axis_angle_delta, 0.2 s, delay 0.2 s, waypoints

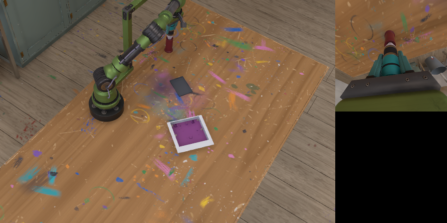R 17 515 153, -18 4 -98, -24 -97 0, 39. Camera 841 -889 1657, -29 51 -81, 83 56 6

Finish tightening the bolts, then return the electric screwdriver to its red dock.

position: 0.1 -0.1 -0.6; rotation: -0.98 -0.06 -0.21 0.1; gripper: 2.9
